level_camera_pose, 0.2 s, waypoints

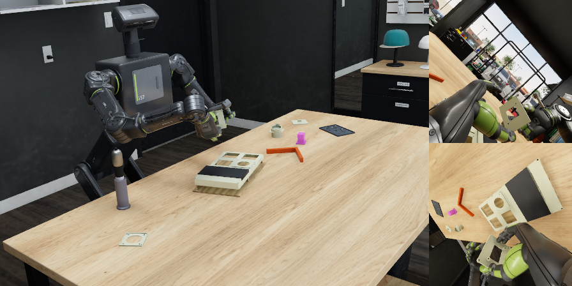R -29 516 1754, 13 5 99, 18 98 -7, 50, tips 16 14 124, 24 76 125, 6 83 126, -10 43 56, -22 42 51. L -22 519 1823, -8 -5 -100, -98 19 7, 88, tips 15 5 124, 23 -98 126, 6 -98 125, -10 -40 66, -21 -39 59. Base. Camera 731, -2 32 95, 100 6 0
R493629689513505599518598493050t500500500i500500500m500500500r500500500l500500500 L494630706492495400402519507088t500500500i500500500m500500500r500500500l500500500 B500500500

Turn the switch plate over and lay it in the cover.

R493629689513505599518598493036t499507500m500493499l501499500 L494630704492495400402519507088l501500500
